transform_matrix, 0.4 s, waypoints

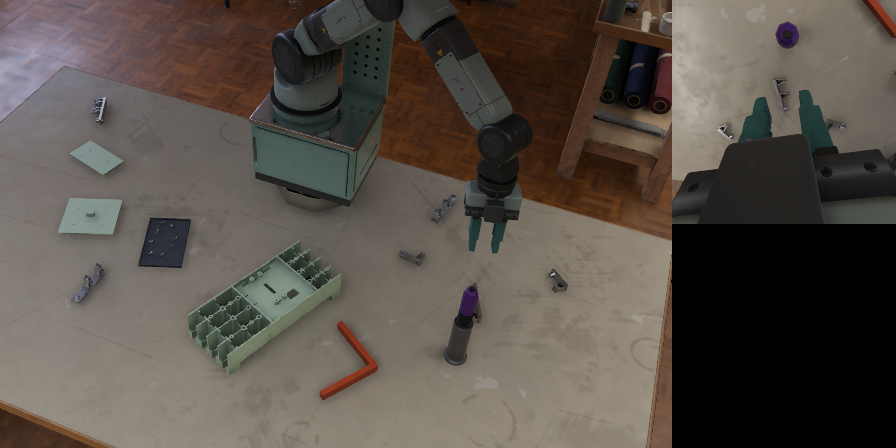R 292 457 273, 18 5 -98, 28 -96 0, 32. Camera 1345 531 1347, -66 -23 -72, -37 93 4
matrix: 0.944 0.280 0.176 0.292 0.275 -0.960 0.053 0.457 0.184 -0.002 -0.983 0.273; gripper: 0.032

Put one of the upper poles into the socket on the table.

matrix: 0.816 0.505 0.282 0.190 0.472 -0.863 0.180 0.525 0.334 -0.014 -0.942 0.186
